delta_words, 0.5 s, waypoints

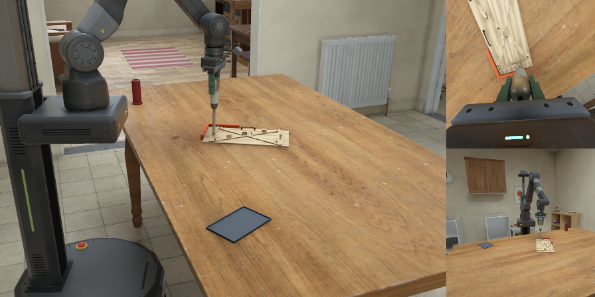R -31 470 1641, -2 100 -2, -32 -2 -95, 35. Base. Camera 1420, 0 39 92, 100 0 0

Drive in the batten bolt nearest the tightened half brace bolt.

R right 10 down 4 away 5 tipnear 1 tipleft 4 close 33 B500500500
